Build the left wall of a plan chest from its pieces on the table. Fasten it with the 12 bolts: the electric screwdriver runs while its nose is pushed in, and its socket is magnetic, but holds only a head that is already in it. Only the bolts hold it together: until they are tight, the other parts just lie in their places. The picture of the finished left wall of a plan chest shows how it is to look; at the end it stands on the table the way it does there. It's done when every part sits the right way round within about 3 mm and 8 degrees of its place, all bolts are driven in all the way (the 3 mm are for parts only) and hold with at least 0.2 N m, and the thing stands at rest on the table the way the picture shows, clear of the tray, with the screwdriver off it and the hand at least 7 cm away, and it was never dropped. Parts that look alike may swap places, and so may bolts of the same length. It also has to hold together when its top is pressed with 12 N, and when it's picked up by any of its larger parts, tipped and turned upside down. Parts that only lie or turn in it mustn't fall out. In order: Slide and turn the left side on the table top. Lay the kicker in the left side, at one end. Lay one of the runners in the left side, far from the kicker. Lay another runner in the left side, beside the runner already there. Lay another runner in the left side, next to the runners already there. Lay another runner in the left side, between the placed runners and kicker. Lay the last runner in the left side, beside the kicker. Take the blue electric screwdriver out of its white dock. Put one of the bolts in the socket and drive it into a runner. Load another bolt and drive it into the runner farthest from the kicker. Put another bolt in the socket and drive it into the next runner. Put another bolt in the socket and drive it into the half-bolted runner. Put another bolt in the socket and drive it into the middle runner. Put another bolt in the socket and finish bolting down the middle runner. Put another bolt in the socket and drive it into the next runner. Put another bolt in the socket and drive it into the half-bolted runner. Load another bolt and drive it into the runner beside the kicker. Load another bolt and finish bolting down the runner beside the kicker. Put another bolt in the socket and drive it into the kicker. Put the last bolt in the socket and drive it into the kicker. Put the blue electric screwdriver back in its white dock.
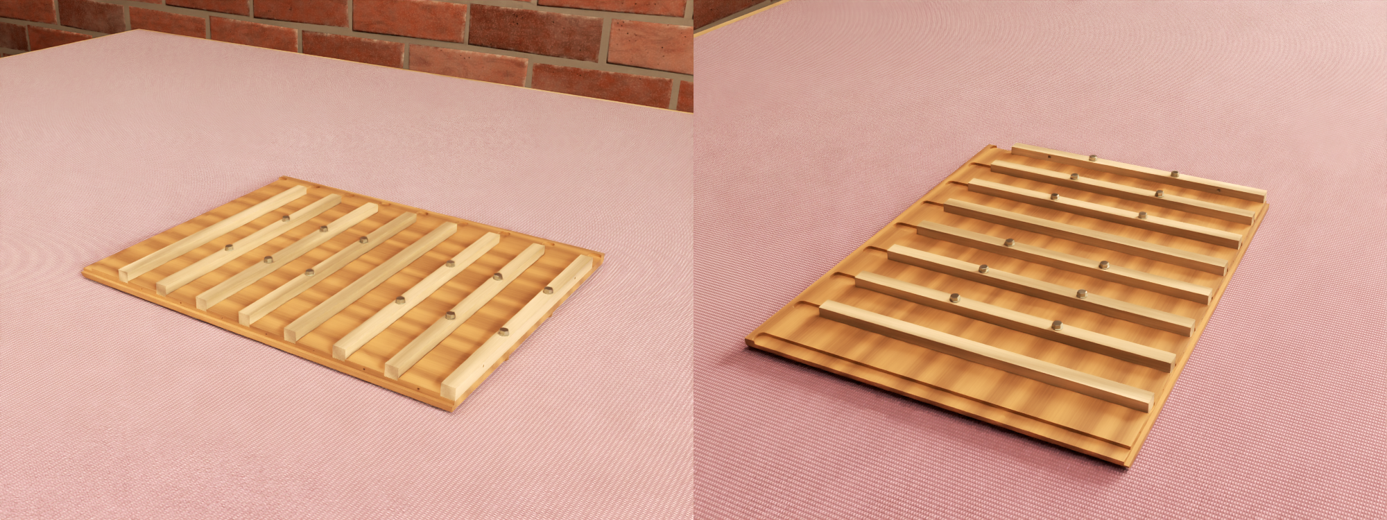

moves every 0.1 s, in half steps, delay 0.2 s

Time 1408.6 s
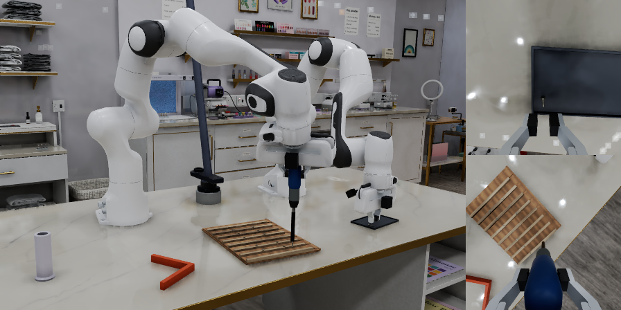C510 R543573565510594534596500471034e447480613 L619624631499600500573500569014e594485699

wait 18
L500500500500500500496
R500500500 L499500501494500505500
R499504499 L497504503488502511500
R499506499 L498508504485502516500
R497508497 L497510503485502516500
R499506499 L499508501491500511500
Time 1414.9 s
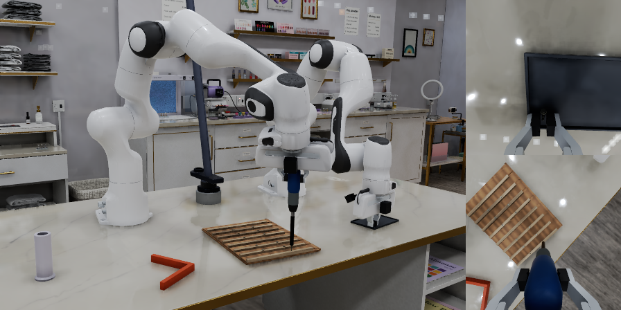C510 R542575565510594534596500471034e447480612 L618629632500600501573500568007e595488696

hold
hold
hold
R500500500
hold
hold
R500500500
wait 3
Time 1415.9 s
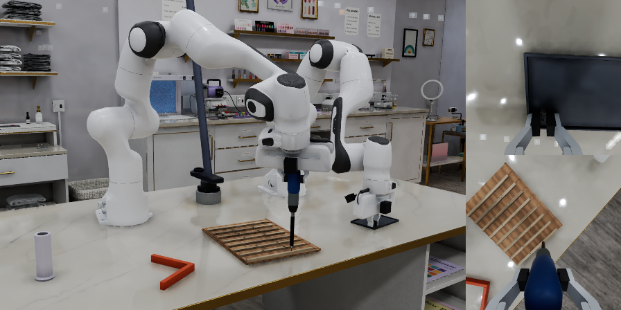C510 R542576565510594533596500471034e447480612 L619629632500600501573500568007e595488696

R500500500
hold
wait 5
Re495502491
hold
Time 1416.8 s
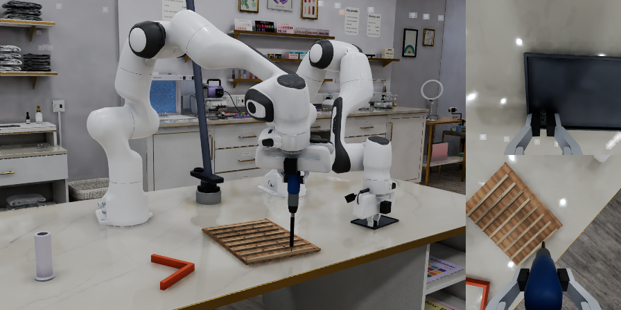C510 R542576565510594534596500471034e447480612 L619629632500600501573500568007e595488696

hold
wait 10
L500500500500500500497
R500502500
R500506500
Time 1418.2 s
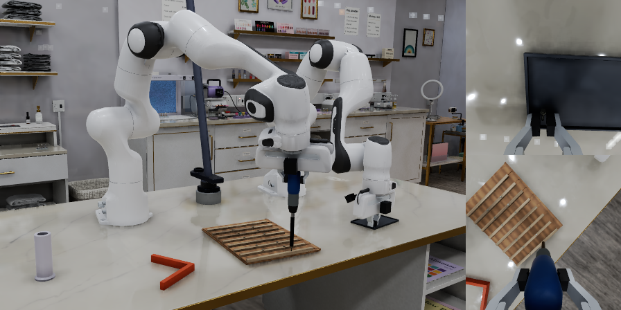C510 R542576565510594534596500471034e447480611 L619629632500600501573500568007e595488696

R500510500
R500510500
R500510500
R500510500 L500500500500500500497
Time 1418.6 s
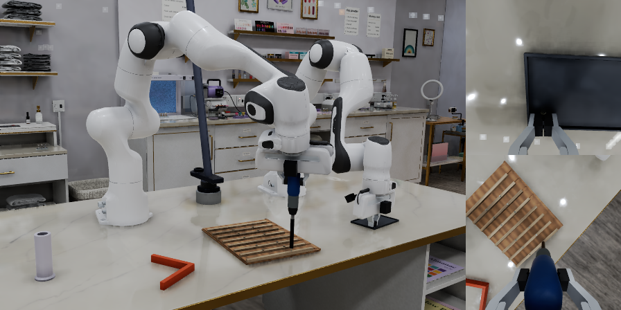C510 R542577565510594534596500471034e447481611 L619629632500600501573500568002e595488696

R500512500
hold
R499510501500500500500 L500500500500500500505
hold
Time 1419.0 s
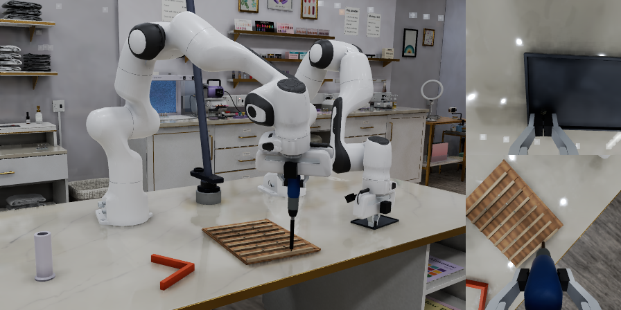C510 R542579565510594534596500471034e447481611 L619629632500600501573500568001e595488696

hold
hold
L500500500500500500505
hold
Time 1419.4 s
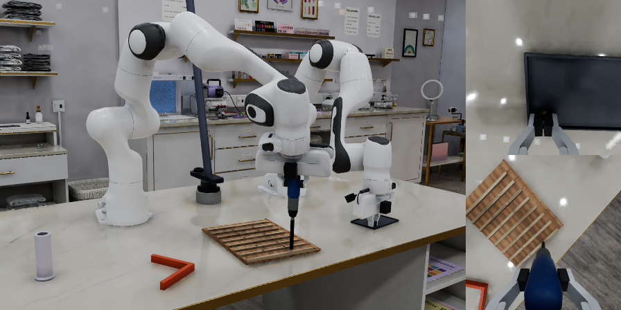C510 R542579565510594533596500471034e447481611 L619629632500600501573500568002e595488696

R500510500
hold
hold
hold
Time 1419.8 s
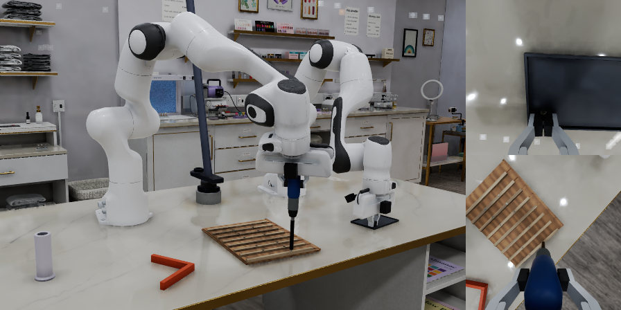C510 R542579565509594534596501471034e447481610 L619629632500600501573500568002e595488696

hold
hold
R499506501
R499504501
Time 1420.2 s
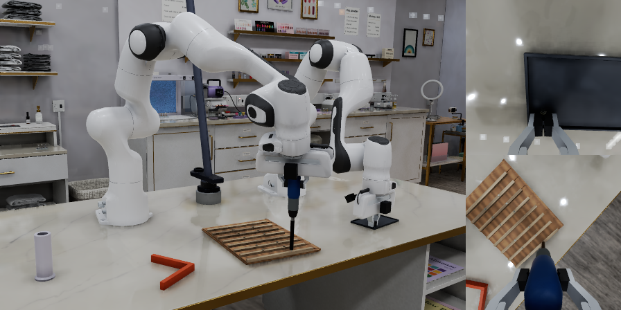C510 R542579565509594534596501471034e448482610 L619629632500600501573500568002e595488696

hold
R500504500
hold
hold
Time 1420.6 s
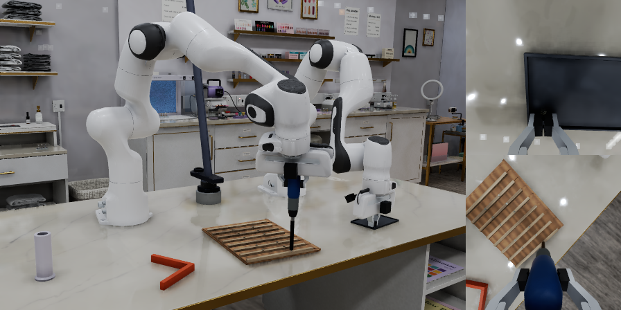C510 R542579565510594534596501471034e447481610 L619629632500600501573500568002e595488696

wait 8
L499494499
L499486499
L496472498
L490456495
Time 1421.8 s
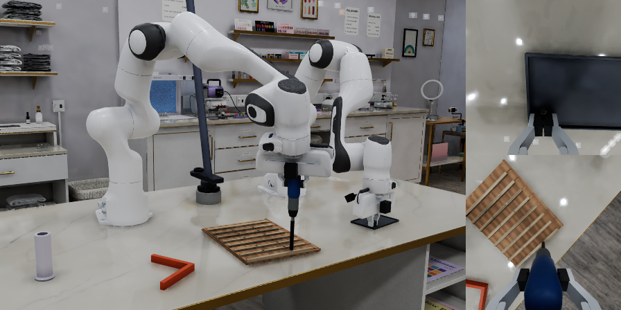C510 R542579565509594534596501471034e447481610 L618628632500600501573500568002e595487696

L476440492499498501500
L460430488
L447428483498496504500
L438430475498496507500
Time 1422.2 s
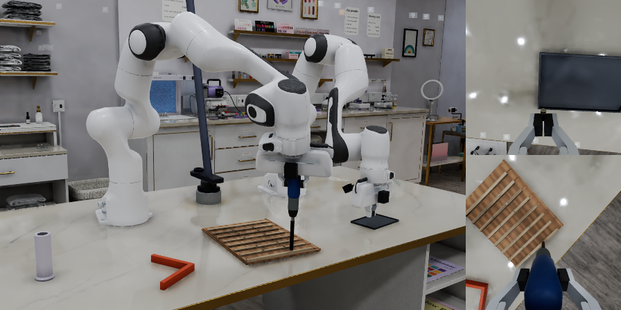C510 R542579565509594534596501471034e447481610 L616620631499600500573501568002e591482701

L431438473495494510500
L424448472495492510500
L415460471495486512500
L408470467495482515500
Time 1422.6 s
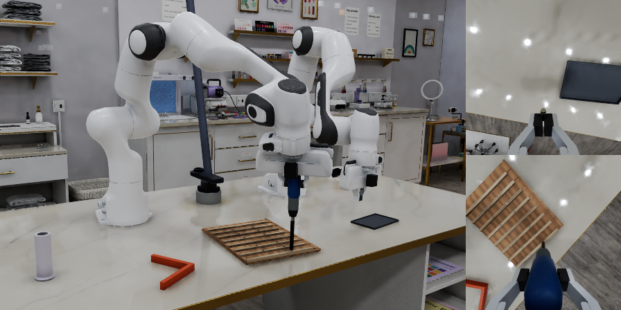C510 R542579565509594534596501471034e448481610 L601604626495600497570506571002e582475708

L403480463493476517500
L397488463495470518500
L394494463496464522500
L392500463496458525500
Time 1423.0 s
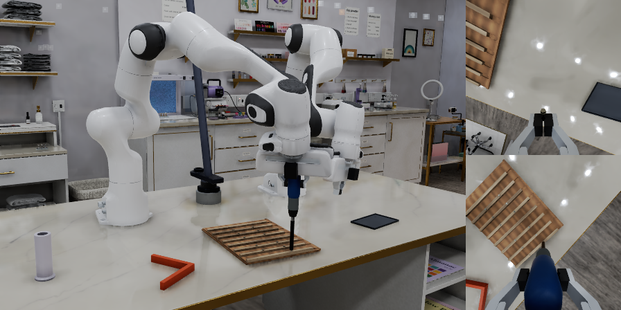C510 R542579565509594534596501471034e447481610 L585599620487599492559515579002e575472710

L394506463500452527500
L397510466503446530500
L404516468505444533500
L408524467508442533500e515530454
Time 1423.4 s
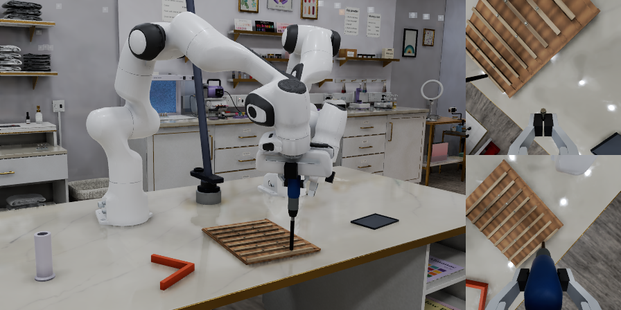C510 R542579565509594534596501471034e447481610 L559599611472595483524524594002e573474706

L413534468511442533500
L415544468512442535500
L422552470514448533500
L429556472514454531500
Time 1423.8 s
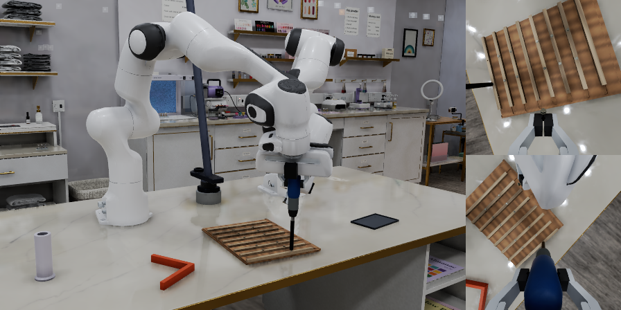C510 R542579565509594534596501471034e447481610 L542603605461589476482519597002e574480697

L439552474509468522500
L450544475505482514500
L463534477501492507500
L474530480
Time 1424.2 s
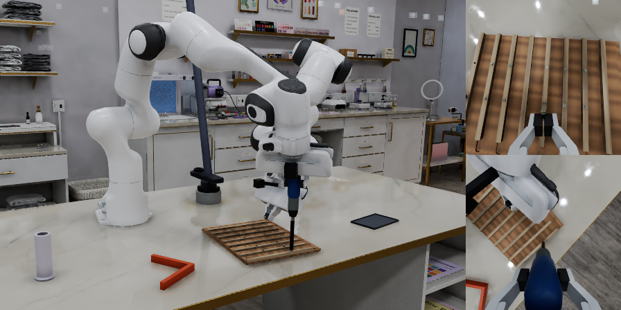C510 R542579565509594534596501471034e447481610 L526615599451582469448501585002e579493683

L484524488
L493520495
L499514499
L500512500
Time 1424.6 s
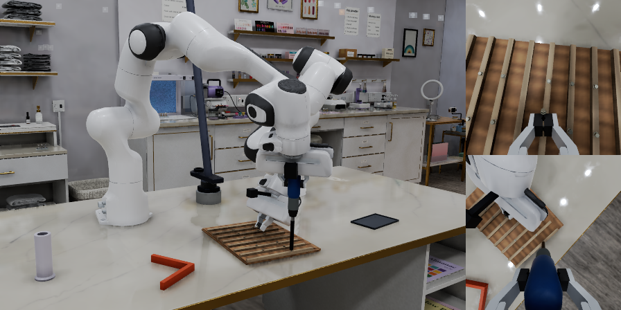C510 R542579565509594534596501471034e447481610 L521621596450581468446500584002e579501677

L500510500
L500508500
hold
hold
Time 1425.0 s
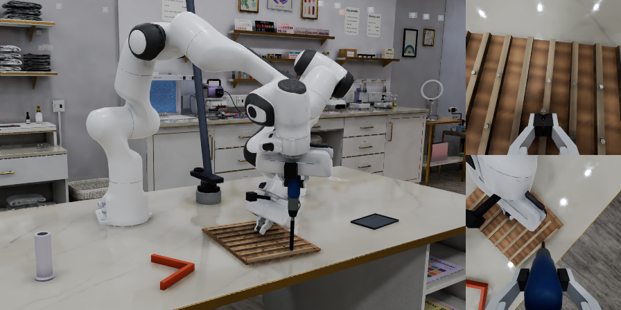C510 R542579565509594534596501471034e447481610 L520623596450581468446500584002e580503675

L501502501
hold
hold
L500502500
L500504500
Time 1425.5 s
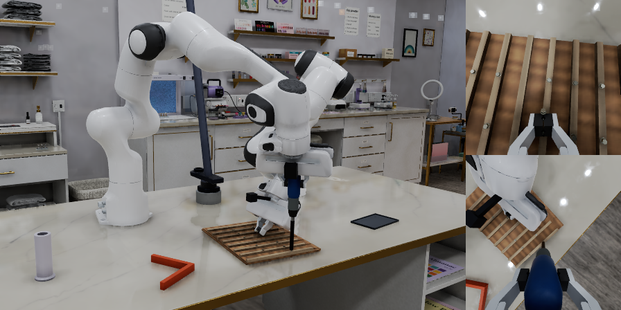C510 R542579565509594534596501471034e447481610 L521624596450581468446500584002e580504675

L500504500
L500504500
L500506500
L500508500
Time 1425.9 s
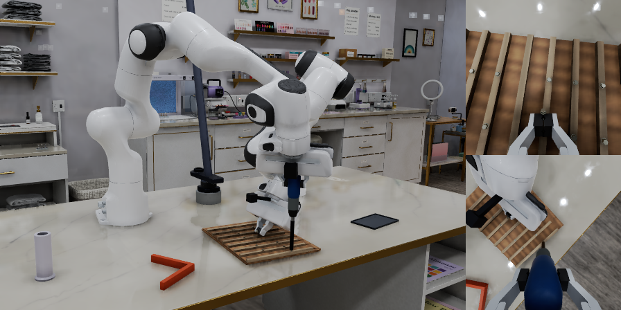C510 R542579565509594534596501471034e447481610 L521624596450581468446500584002e580504675

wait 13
R499508501
R499510501
R500512500
R500512500
hold
R499510501
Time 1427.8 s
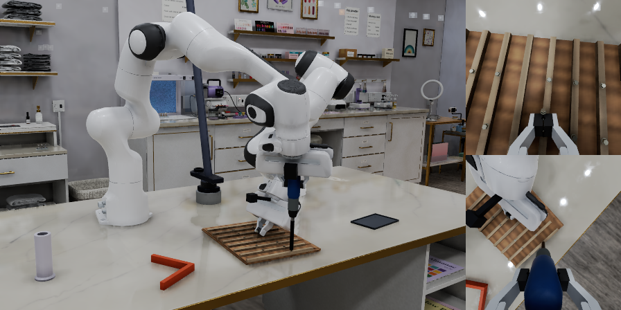C510 R542579565509594534596501471034e448482610 L521624596450581468446500584002e580504675

hold
R499510501
hold
R499510501
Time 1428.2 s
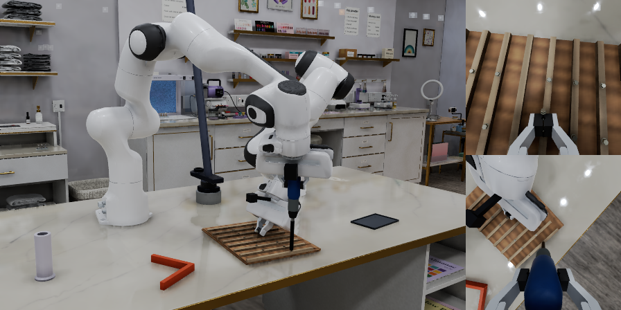C510 R542580565509594534596501471034e448482610 L521624596450581468446500584002e580504675

hold
R499512501
hold
hold
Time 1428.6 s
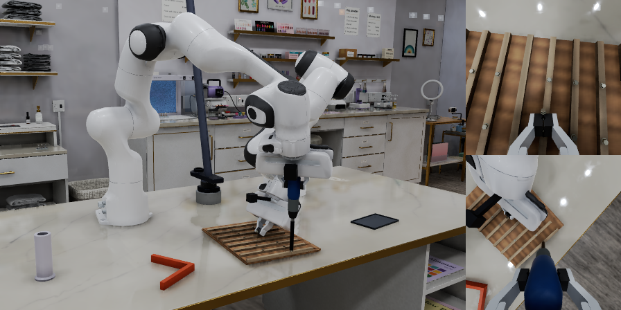C510 R542580565509594534596501471034e448482610 L521624596450581468446500584002e580504675

hold
hold
hold
hold
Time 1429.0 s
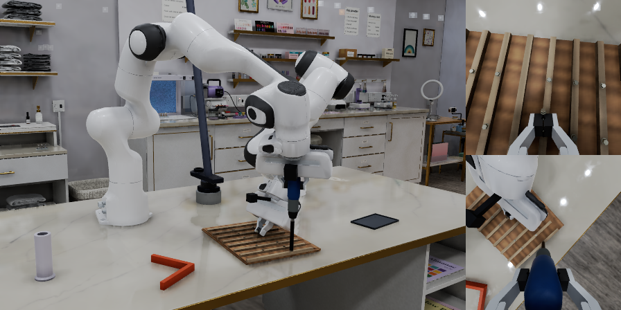C510 R542580565509594534596501471034e448482610 L521624596450581468446500584002e580504675

hold
hold
hold
hold
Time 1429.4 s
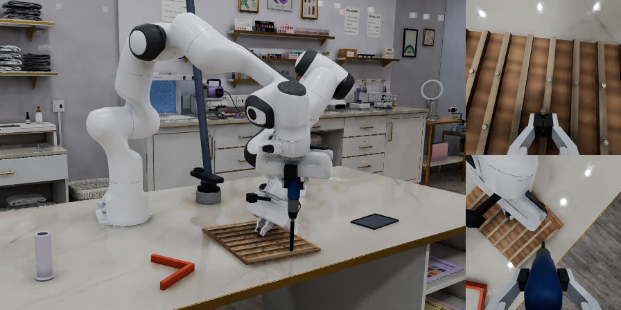C510 R542580565509594534596501471034e448482610 L521624596450581468446500584002e580504675

hold
hold
hold
hold
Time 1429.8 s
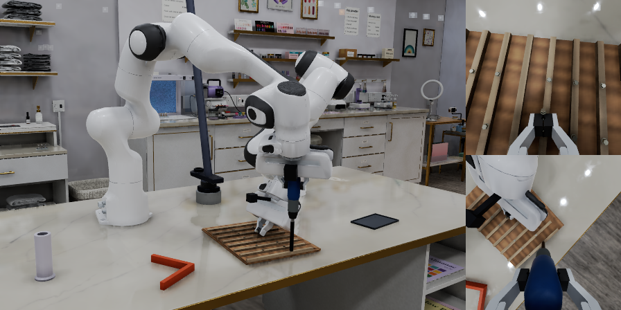C510 R542580565509594534596501471034e448482610 L521624596450581468446500584002e580504675

hold
hold
hold
hold
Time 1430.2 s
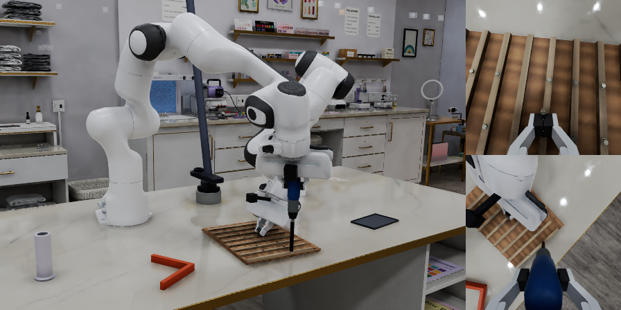C510 R542580565509594534596501471034e448482610 L521624596450581468446500584002e580504675

hold
hold
hold
R500508500500502500500
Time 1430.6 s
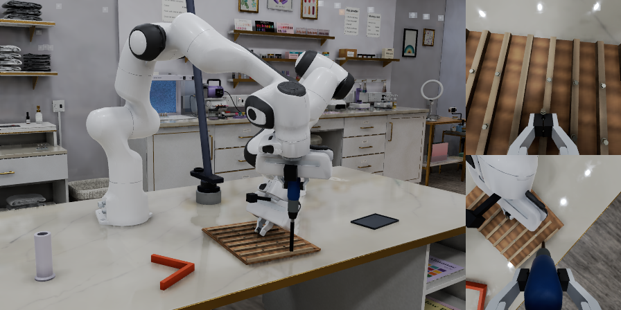C510 R542580565509594534596501472034e448482610 L521624596450581468446500584002e580504675

hold
hold
hold
hold
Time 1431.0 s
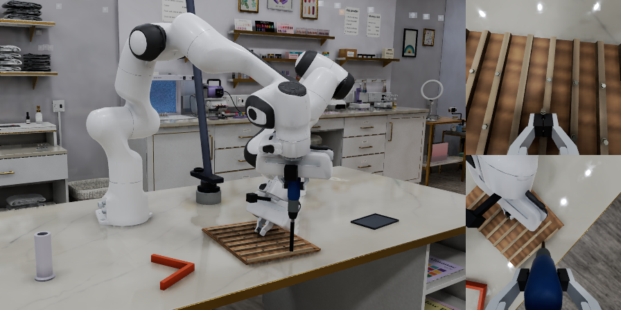C510 R542580565509594534596501472034e448482610 L521624596450581468446500584002e580504675

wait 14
R497506500
R497500500
R497494500
R500488500
R500482500
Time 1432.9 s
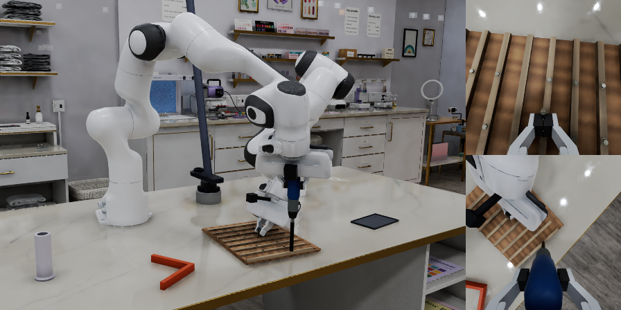C510 R542580565510594534596500472034e448482610 L521624596450581468446500584002e580504675

R500476500
R500480500 L500502500
R500488500 L501496501
R500492500 L505484506
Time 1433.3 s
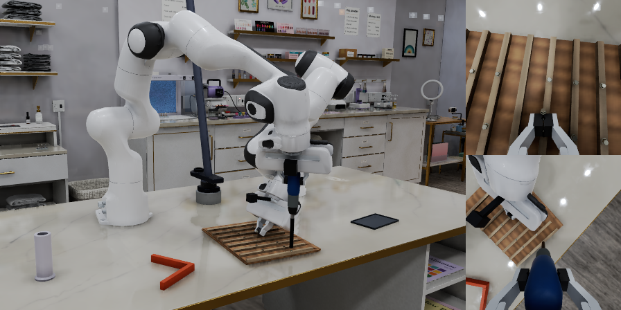C510 R542577565509594533596500472034e447481611 L521624596450581468446500584002e580504675

L512468511
L523456514
L529450517
L529438517
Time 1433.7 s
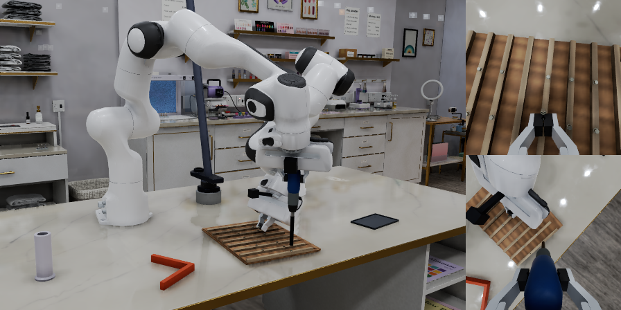C510 R542575565509594533596500472034e446480611 L523620597451581468446501584002e581501677

R500496500 L525428513
R499492501 L518418508500500503500
R498482504 L515414505498500504500
R498468510501500499500 L520412504497502505500
